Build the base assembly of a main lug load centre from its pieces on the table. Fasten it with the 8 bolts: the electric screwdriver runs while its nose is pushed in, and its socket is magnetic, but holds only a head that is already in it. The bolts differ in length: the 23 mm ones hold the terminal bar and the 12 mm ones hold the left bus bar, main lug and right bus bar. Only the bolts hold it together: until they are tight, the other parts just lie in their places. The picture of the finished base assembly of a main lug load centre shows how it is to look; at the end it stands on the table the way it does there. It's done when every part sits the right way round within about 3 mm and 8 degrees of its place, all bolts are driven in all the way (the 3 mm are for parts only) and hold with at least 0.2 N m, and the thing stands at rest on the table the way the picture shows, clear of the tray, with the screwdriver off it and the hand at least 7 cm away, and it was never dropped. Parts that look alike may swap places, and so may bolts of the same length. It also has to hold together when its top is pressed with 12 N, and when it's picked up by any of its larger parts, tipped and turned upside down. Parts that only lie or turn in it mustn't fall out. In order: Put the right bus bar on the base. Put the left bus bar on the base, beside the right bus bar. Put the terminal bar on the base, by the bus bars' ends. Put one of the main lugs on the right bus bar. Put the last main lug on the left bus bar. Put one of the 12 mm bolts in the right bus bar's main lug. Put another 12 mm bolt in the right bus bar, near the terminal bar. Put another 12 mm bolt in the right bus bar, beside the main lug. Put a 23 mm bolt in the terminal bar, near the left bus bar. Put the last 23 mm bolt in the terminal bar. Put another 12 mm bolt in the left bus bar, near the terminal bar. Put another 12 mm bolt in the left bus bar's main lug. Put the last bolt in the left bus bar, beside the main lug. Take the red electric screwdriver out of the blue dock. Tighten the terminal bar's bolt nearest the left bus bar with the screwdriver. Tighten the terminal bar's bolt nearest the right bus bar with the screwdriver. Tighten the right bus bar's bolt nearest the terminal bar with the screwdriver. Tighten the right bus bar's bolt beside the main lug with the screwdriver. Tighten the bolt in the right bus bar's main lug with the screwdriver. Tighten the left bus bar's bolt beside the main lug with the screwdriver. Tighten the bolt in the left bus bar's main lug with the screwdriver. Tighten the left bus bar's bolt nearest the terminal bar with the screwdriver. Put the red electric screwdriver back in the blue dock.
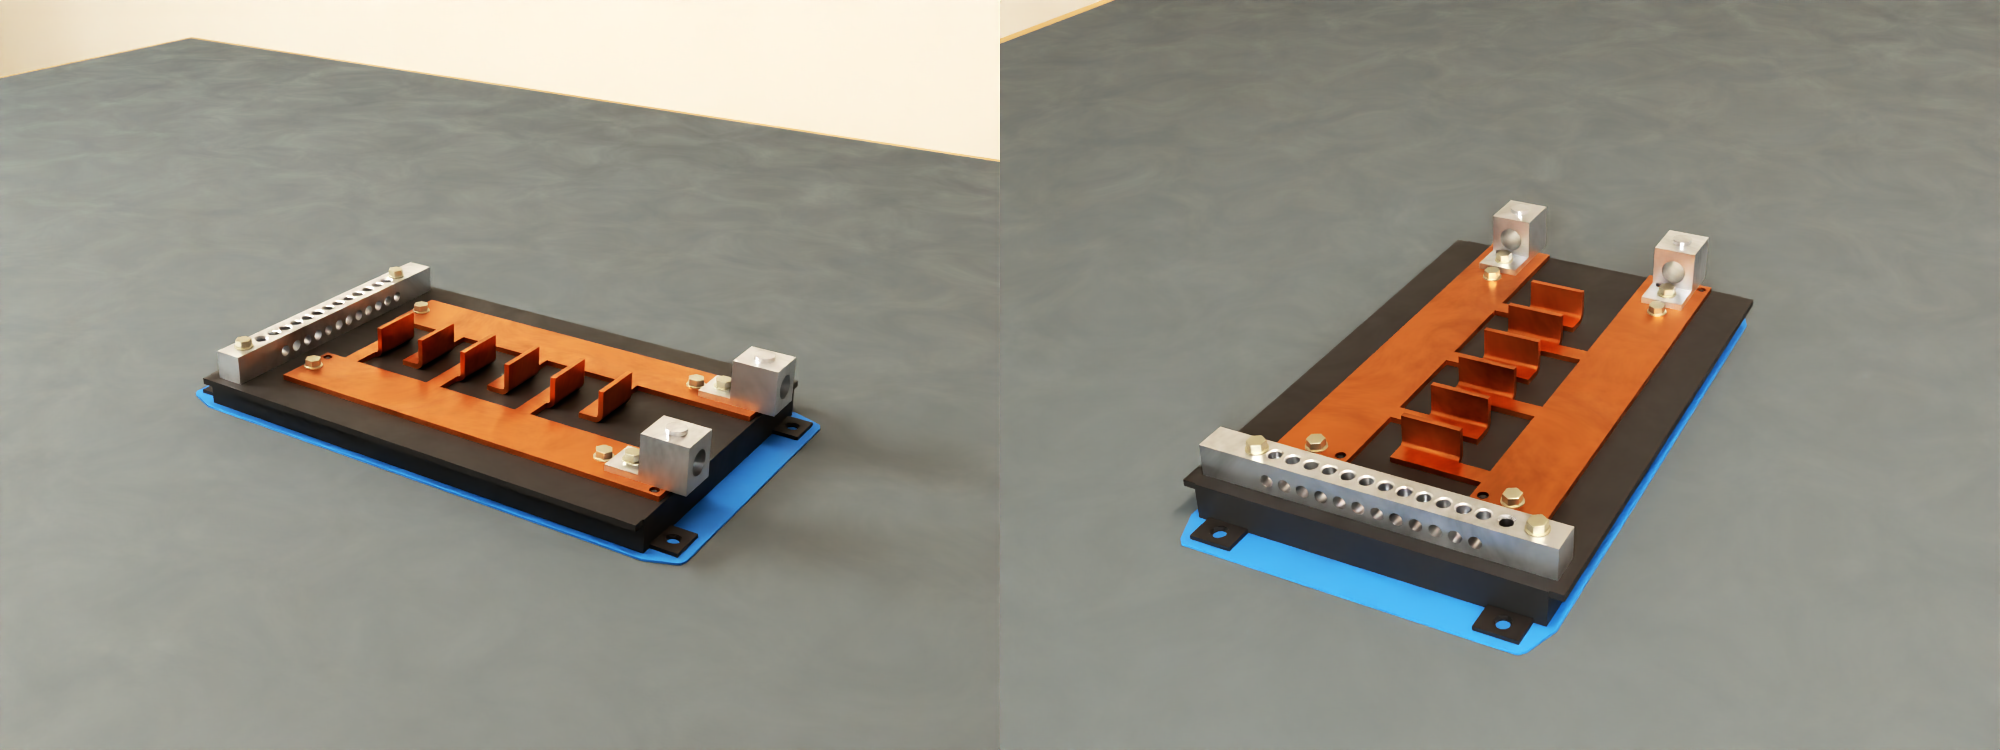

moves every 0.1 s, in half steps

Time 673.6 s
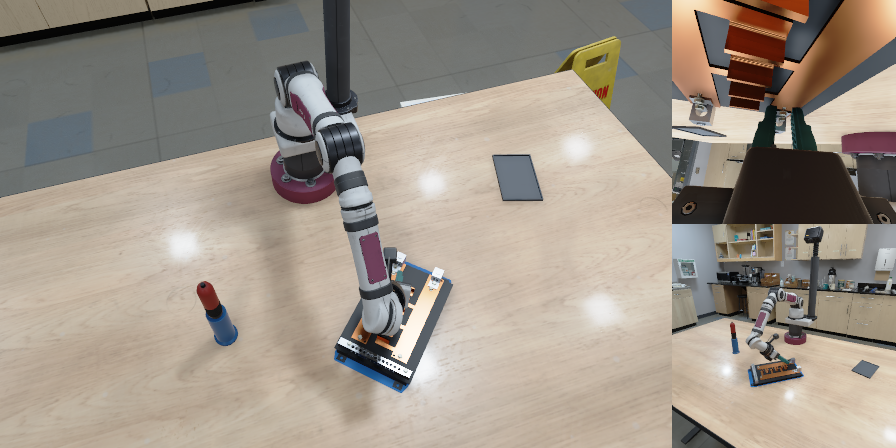C554 R527737390516567572403499523015

hold
hold
hold
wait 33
R499494496
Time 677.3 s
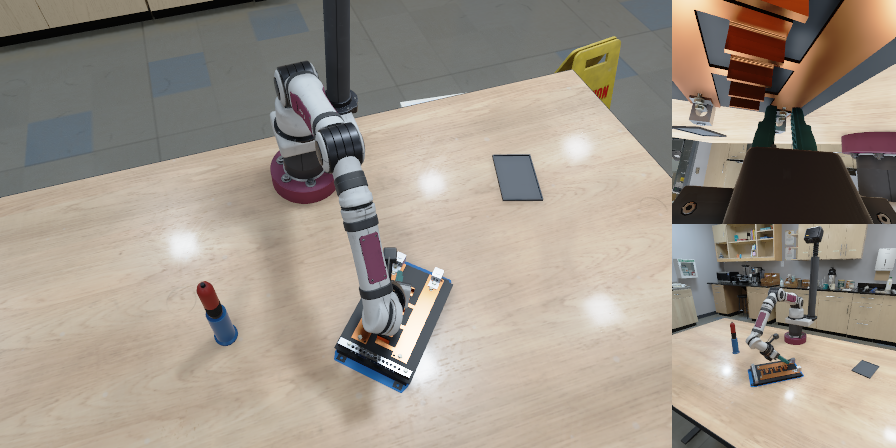C554 R527737390516567572403499523015

R495488488498502500500
R486478480494504500500
R476468471489506501505
R464456464483510504500
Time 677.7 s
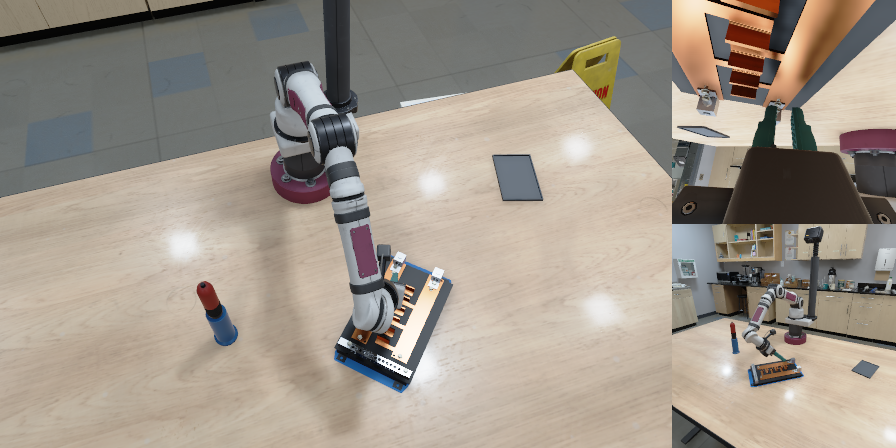C554 R523731385519572567404500527015

R453450459478516507509
R443446455471520507500
R433444454467520510505
R424444458466520514500
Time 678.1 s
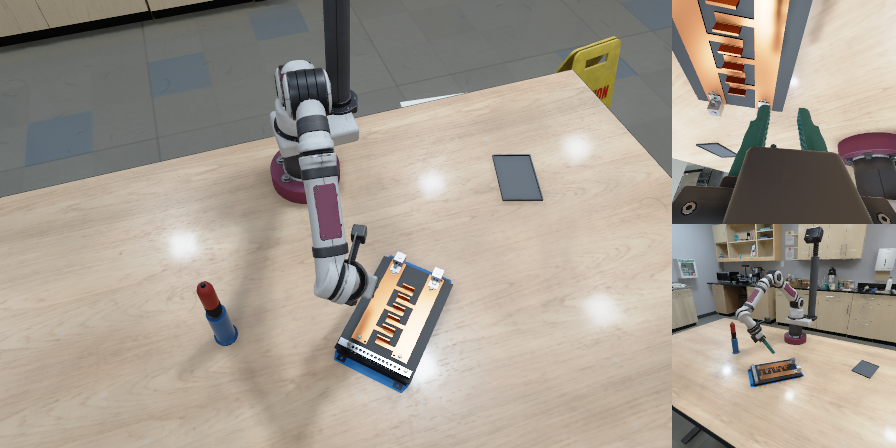C554 R510719375523586546409502541029

R419446463467522514505
R416448466467522516500
R415452470468522521505
R412454474467524523500
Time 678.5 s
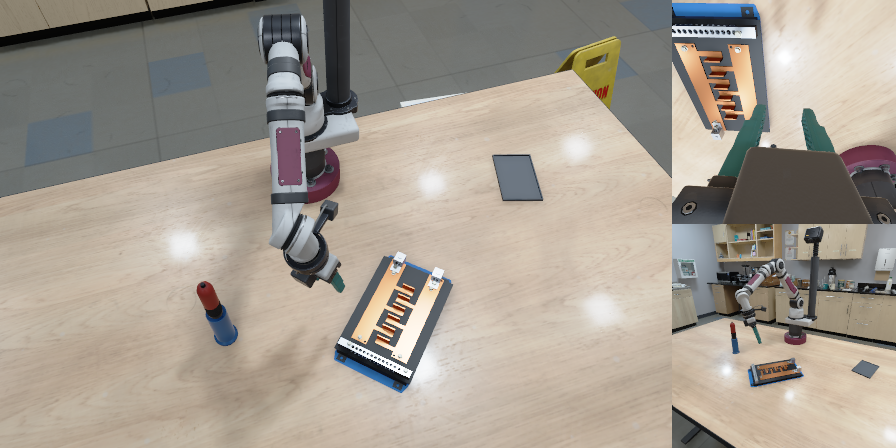C554 R494709369518596523415504553039

R409460477469524525505
R407464483471522526500
R406468487472522528505
R409468494472524530500
